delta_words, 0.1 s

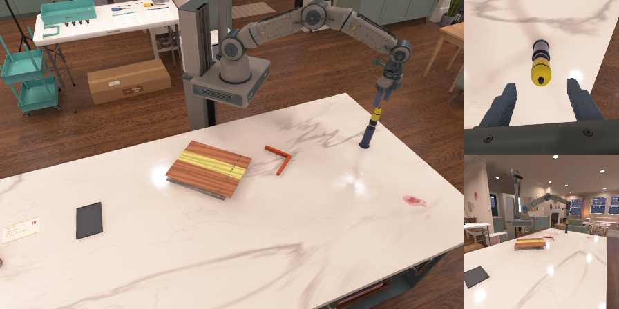R 630 786 1113, 0 100 0, 81 0 59, 60. Base. Camera 1047, -1 70 71, 100 1 0

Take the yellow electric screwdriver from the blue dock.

R down 23 near 3 tipaway 0 close 7 B500500500
